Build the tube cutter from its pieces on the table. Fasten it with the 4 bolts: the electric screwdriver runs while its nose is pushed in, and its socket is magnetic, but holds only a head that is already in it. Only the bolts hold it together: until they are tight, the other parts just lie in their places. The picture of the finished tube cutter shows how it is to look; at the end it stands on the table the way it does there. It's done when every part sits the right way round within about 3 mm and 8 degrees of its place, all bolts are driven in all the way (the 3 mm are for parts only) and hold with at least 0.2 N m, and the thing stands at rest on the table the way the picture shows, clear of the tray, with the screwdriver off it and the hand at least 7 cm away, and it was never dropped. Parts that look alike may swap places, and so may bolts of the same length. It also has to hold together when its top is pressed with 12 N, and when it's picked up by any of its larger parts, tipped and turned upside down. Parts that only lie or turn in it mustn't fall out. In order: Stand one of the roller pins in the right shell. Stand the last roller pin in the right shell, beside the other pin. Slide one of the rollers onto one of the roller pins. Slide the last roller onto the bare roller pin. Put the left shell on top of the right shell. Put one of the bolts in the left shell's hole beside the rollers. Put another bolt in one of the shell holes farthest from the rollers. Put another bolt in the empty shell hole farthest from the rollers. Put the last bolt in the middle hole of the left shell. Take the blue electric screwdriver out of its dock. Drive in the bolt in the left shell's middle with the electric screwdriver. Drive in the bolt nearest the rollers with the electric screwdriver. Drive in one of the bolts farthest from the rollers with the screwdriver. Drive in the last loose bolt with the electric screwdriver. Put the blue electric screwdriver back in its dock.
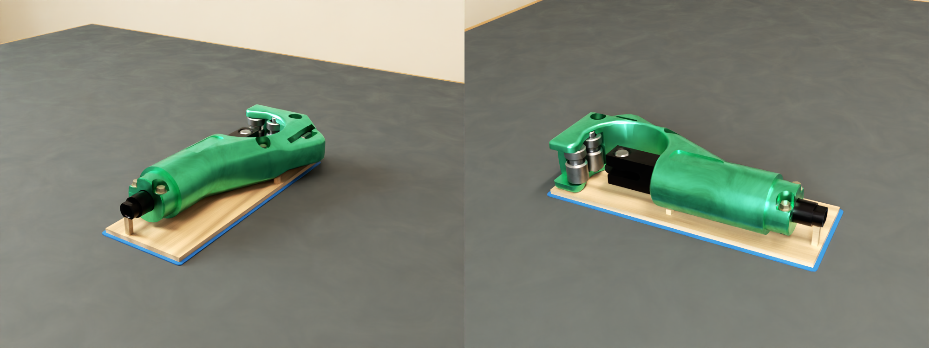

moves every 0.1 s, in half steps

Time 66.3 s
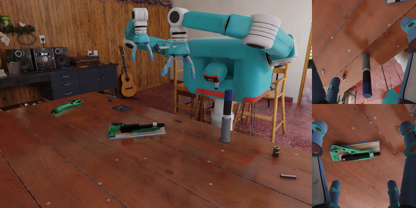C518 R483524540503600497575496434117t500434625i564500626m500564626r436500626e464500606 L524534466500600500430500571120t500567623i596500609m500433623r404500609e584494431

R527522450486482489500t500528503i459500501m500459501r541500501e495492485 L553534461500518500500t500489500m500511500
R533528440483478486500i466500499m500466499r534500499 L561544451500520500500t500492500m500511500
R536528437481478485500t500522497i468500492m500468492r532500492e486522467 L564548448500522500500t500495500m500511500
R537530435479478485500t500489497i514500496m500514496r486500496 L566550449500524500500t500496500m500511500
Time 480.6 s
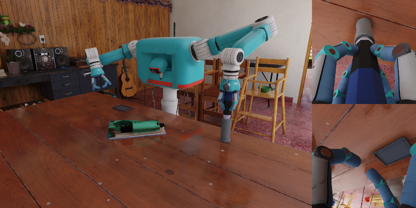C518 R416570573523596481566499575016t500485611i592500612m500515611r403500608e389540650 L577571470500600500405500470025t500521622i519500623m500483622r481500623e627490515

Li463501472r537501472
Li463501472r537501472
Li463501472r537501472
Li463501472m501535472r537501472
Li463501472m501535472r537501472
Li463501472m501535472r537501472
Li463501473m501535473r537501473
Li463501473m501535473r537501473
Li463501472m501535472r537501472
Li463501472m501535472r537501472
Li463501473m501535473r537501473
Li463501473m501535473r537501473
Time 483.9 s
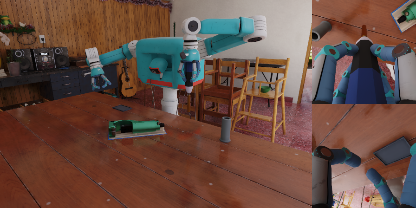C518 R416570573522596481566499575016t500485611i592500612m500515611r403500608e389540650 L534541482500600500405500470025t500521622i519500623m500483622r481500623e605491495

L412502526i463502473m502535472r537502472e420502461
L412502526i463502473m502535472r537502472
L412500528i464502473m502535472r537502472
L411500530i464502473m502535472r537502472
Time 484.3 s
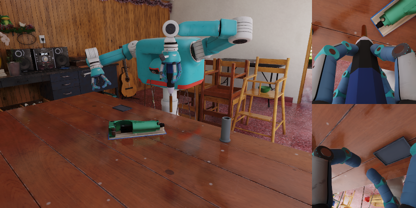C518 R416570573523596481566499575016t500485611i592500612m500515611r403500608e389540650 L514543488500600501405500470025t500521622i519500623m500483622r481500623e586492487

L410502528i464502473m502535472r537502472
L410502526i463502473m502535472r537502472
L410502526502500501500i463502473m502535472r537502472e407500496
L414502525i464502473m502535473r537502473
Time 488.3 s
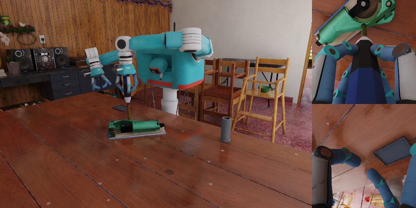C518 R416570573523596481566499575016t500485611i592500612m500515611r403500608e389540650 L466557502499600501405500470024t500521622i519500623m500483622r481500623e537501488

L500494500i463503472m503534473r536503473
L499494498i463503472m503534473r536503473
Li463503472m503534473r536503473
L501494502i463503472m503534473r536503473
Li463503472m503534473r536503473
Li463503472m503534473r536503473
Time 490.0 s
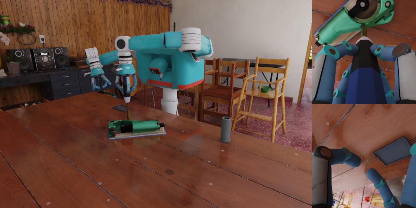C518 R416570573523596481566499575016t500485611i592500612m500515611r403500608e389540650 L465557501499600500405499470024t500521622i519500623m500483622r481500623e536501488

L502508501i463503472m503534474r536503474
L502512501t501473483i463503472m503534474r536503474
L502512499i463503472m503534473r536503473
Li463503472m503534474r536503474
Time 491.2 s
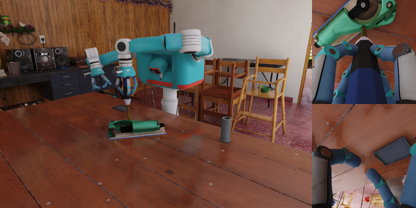C518 R416570573523596481566499575016t500485611i592500612m500515611r403500608e389540650 L465560501499600500405499470024t500521622i519500623m500483622r481500623e536502488

L502510501t501474483i463503472m503534474r535503474
Li463503472m503534474r535503474
L502510501t501473483i463503472m503534474r535503474
L502512499t501473483i463503472m503534474r535503474
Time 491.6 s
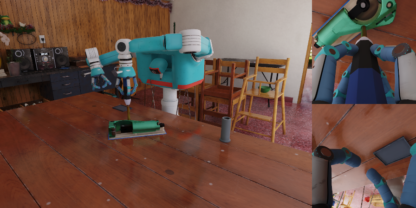C518 R416570573523596481566499575016t500485611i592500612m500515611r403500608e389540650 L465560501499600500405499470024t500521622i519500623m500483622r481500623e537502488

Lt501474483i463503472m503534474r535503474
Lt501474483i463503472m503534474r535503474
L502512501t501473483i463503472m503534474r535503474
Lt501473483i463503472m503534474r535503474
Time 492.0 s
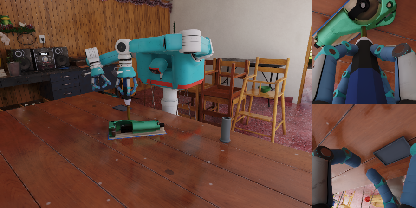C518 R416570573523596481566499575016t500485611i592500612m500515611r403500608e389540650 L465560501499600500405499470024t500521622i519500623m500483622r481500623e536502488

Li462503472m503534474r535503474
Li462503472m503534474r535503474
L502512501t501474483i463503472m503534474r535503474
Lt501474483i463503472m503534474r535503474
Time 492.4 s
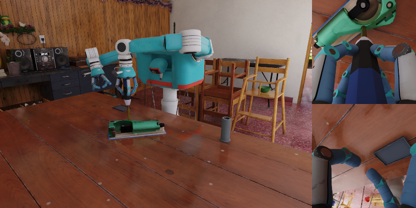C518 R416570573523596481566499575016t500485611i592500612m500515611r403500608e389540650 L465560501499600500405499470024t500521622i519500623m500483622r481500623e536502488

Lt501474483i463503472m503534474r535503474
L502512499t501474483i463503472m504534474r535503474
Lt501474483i463503472m504534474r535503474
L502512501t501474483i462503471m504534474r535503474
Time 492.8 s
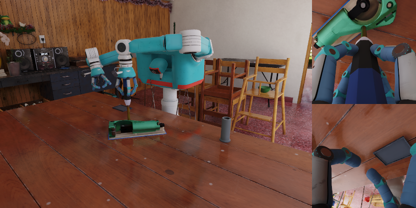C518 R416570573522596481566499575016t500485611i592500612m500515611r403500608e389540650 L465561501499600500405499470024t500521622i519500623m500483622r481500623e536503488

Lt501474483i462503471m504534474r535503474
Lt501474483i463503472m504534474r535503474
Li463503473m504534474r535503474
L502512501t501474483i463503472m504534474r535503474
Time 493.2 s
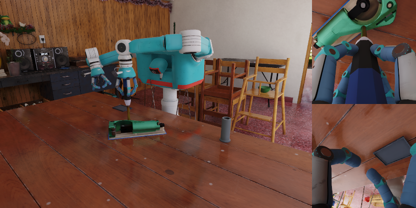C518 R416570573523596481566499575016t500485611i592500612m500515611r403500608e389540650 L465561501499600500405499470024t500521622i519500623m500483622r481500623e536503488

Lt501474483i462503471m504534474r535503474
Lt501474483i463503472m504534474r535503474
L502512499t501474483i463503472m504534474r535503474
Lt501474483i463503472m504534474r535503474
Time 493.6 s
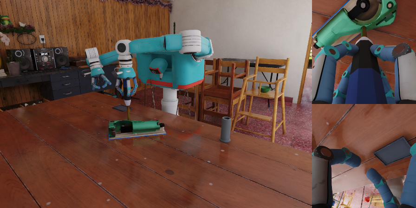C518 R416570573522596481566499575016t500485611i592500612m500515611r403500608e389540650 L465561501499600500405499470024t500521622i519500623m500483622r481500623e536503488

Lt501474483i462503471m504534474r535503474
Lt501474483i462503471m504534474r535503474
L502512501t501474483i463503472m504534474r535503474
Lt501474483i463503472m504534474r535503474
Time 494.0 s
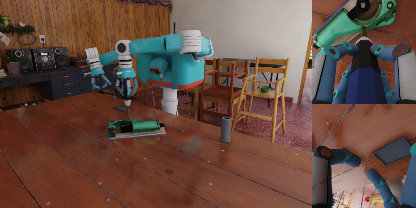C518 R416570573522596481566499575016t500485611i592500612m500515611r403500608e389540650 L465561501499600500405499470024t500521622i519500623m500483622r481500623e536503488

Lt501474483i463503472m504534474r535503474
Lt501474483i463503472m504534474r535503474
Lt501474483i463503472m504534474r535503474
L502512501t501474483i463503473m504534474r535503474
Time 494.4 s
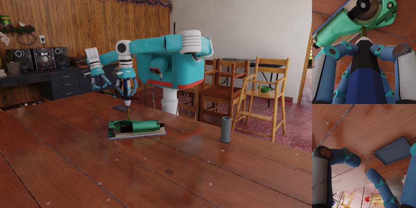C518 R416570573522596481566499575016t500485611i592500612m500515611r403500608e389540650 L465561501499600500405499469024t500521622i519500623m500483622r481500622e537503488

Lt501474483i463503473m504534474r535503474
Lt501474483i463503473m504534474r535503474
Lt501474483i463503472m504534474r535503474
Lt501474483i463503472m504534474r535503474
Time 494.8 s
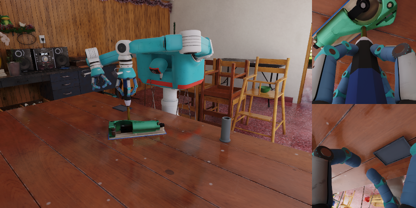C518 R416570573522596481566499575016t500485611i592500612m500515611r403500608e389540650 L465561501499600500405499470024t500521622i519500623m500483622r481500622e537503488

Lt501474483i463503472m504534474r535503474e500556494
Lt501474483i463503473m504534474r535503474
L502512499t500474484i463500472m500535473r537500472
hold
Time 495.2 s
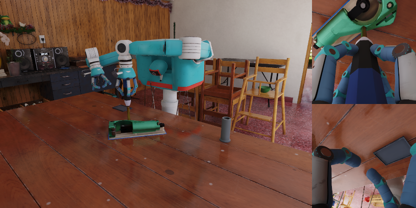C518 R416569573522596481566500575016t500485611i592500612m500515611r403500608e388541649 L465561501499600500405499470024t500521622i519500623m500483622r481500622e537509487

hold
hold
hold
hold
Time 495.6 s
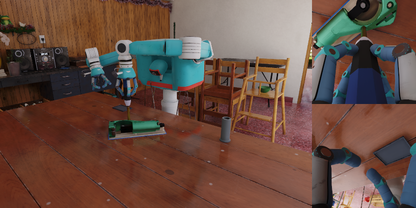C518 R416570573522596481566500575016t500485611i592500612m500515611r403500608e389541649 L465561501499600500405499470024t500521622i519500623m500483622r481500622e537509487

hold
hold
hold
hold
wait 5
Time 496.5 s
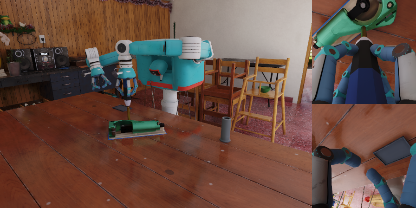C518 R416570573523596481566499575016t500485611i592500612m500515611r403500608e389541649 L465561501499600500405499470024t500521622i519500623m500483622r481500622e537509487

hold
hold
hold
hold
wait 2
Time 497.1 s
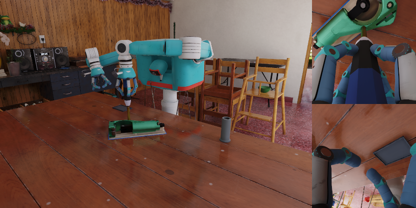C518 R416570573522596481566500575016t500485611i592500612m500515611r403500608e389541649 L465561501499600500405499470024t500521622i519500623m500483622r481500622e537509487

hold
hold
hold
hold
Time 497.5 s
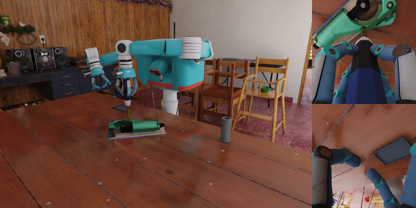C518 R416570573522596481566500575016t500485611i592500612m500515611r403500608e389541649 L465561501499600500405499470024t500521622i519500623m500483622r481500622e537509487

hold
hold
hold
hold
hold
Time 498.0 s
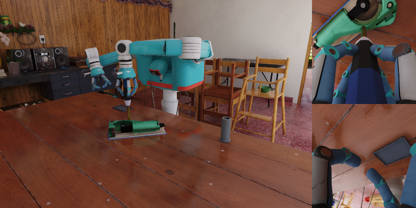C518 R416570573522596481566500575016t500485611i592500612m500515611r403500608e389541649 L465561501499600500405499470024t500521622i519500623m500483622r481500622e537509487

L502508501
L502494499
L500476500
L498458501
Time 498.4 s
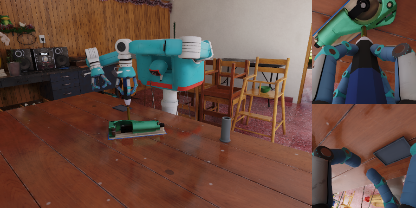C518 R416570573523596481566499575016t500485611i592500612m500515611r403500608e389541649 L465560501500600501405500470025t500521622i519500623m500483622r481500623e536508487

L490444501
L469456494
L444480487
L430494483
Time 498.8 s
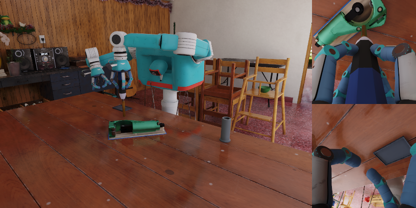C518 R416570573522596481566499575016t500485611i592500612m500515611r403500608e389541649 L458552499500600501405500470025t500521622i519500623m500483622r481500623e530505491

L428494484
L447498489
L469502493
L486500496
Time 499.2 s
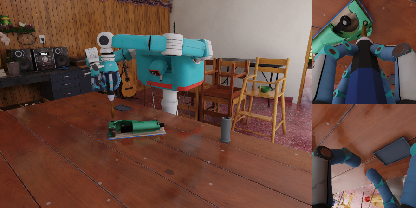C518 R416570573523596481566499575016t500485611i592500612m500515611r403500608e388541649 L446553496500600501405500470025t500521622i519500623m500483622r481500623e518505498

hold
hold
hold
L502496501
hold
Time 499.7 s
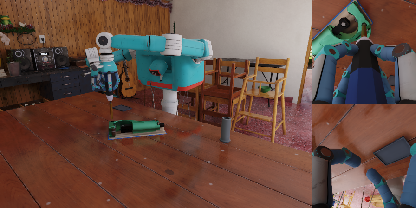C518 R416570573523596481566499575016t500485611i592500612m500515611r403500608e389541649 L445553496499600501405500470025t500521622i519500623m500483622r481500623e518506499

hold
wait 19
L502504501
L502512499499500502500
L502512499
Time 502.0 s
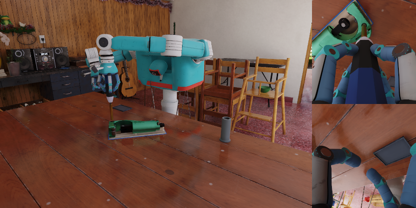C518 R416570573523596481566499575016t500485611i592500612m500515611r403500608e389541649 L445555496499600500405499470025t500521622i519500623m500483622r481500623e518507498

L501508502
L501504504
hold
hold
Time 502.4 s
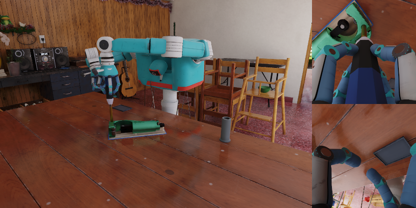C518 R416570573523596481566499575016t500485611i592500612m500515611r403500608e389541649 L445557496498600500405498470025t500521622i519500623m500483622r481500623e519508498

hold
hold
L501498502
L501504502
L502508501
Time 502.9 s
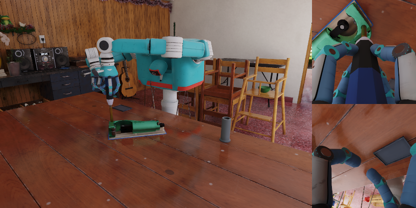C518 R416570573523596481566499575016t500485611i592500612m500515611r403500608e389541649 L445558496498600500405499470025t500521622i519500623m500483622r481500623e518508498

L502510501
L502508499
L500508500
L501508502
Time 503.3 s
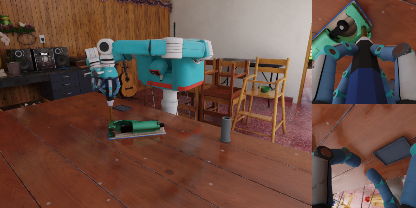C518 R416570573523596481566499575016t500485611i592500612m500515611r403500608e389541649 L445559496498600500405498470024t500521622i519500623m500483622r481500623e518509498

L502510501
L502510501
hold
L502510501
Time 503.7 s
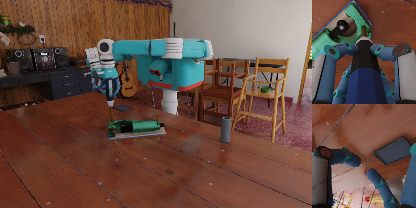C518 R416570573523596481566499575016t500485611i592500612m500515611r403500608e389541649 L445560496498600500405498470024t500521622i519500623m500483622r481500622e519509498

hold
L502510499
L500512500i463501472
Li463501472r537501472
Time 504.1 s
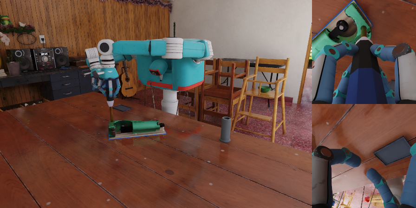C518 R416570573523596481566499575016t500485611i592500612m500515611r403500608e389541649 L445560496498600500405498470024t500521622i519500623m500483622r481500622e519509498

Li463501472r537501472
Li463501472r537501472
L502512499i463501472r537501472
Li463501472r537501472
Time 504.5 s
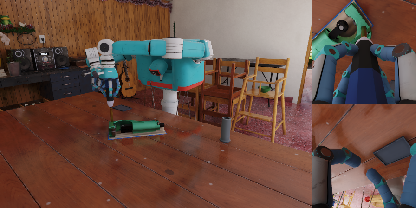C518 R416570573523596481566499575016t500485611i592500612m500515611r403500608e389541649 L445560496498600500405498470024t500521622i519500623m500483622r481500622e519509498

Li463501472r537501472
Li463501472r537501472
Li463501472r537501472
Li463501472r537501472
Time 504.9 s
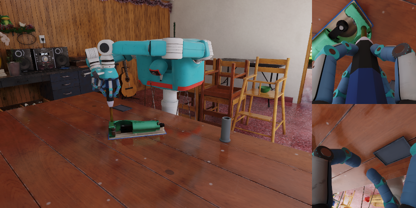C518 R416570573523596481566499575016t500485611i592500612m500515611r403500608e389541649 L445560496498600500405498470024t500521622i519500623m500483622r481500622e519509498

L502512499i463501472r537501472
Li463501472r537501472
Li463501472r537501472
Li463501472
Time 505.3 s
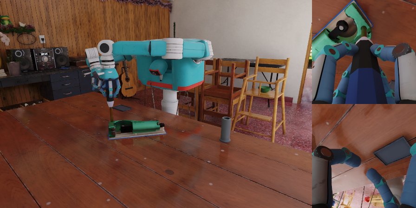C518 R416570573522596481566499575016t500485611i592500612m500515611r403500608e389541649 L445561496498600500405498470024t500521622i519500623m500483622r481500622e519510498

Li463501472
L501512502i463501472
Li463501472
L502512499i463501472r537501472
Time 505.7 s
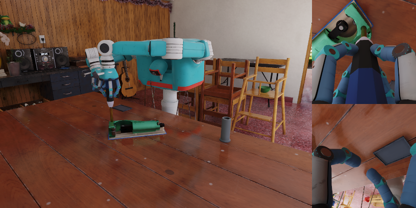C518 R416570573522596481566500575016t500485611i592500612m500515611r403500608e389541649 L445561496498600500405498470024t500521622i519500623m500483622r481500622e519510498

Li463501472r537501472
Li463501472
Li463501472
Li463501472
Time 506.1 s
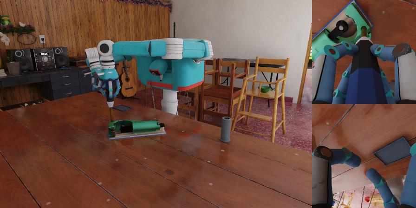C518 R416570573523596481566499575016t500485611i592500612m500515611r403500608e389541649 L445561496498600500405498470024t500521622i519500623m500483622r481500622e519510498

L502512499i463501472
Lt500473483i463501472
Li463501472
Li463501472
